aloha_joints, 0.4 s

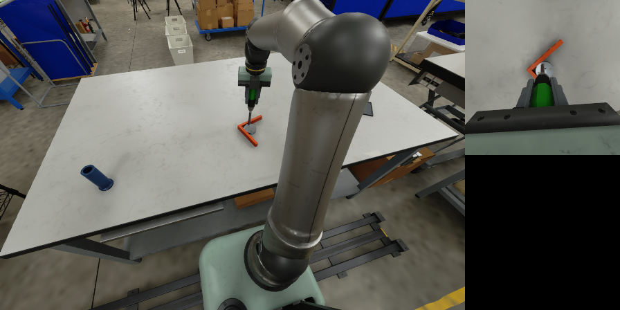R joints 22 17 15 92 -5 70 12, 538 -85 146, 3 0 -100, -30 -95 -1, 27. Torso joints 307. Base. Camera 4 131 551, 58 -15 -80, -25 -97 0
[0.377, 0.304, 0.261, 1.606, -0.083, 1.220, 0.202, 0.25, 0.307, 0.000, 0.000, 0.000]

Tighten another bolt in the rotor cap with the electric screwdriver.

[0.377, 0.304, 0.261, 1.605, -0.082, 1.220, 0.201, 0.00, 0.307, 0.000, 0.000, 0.000]
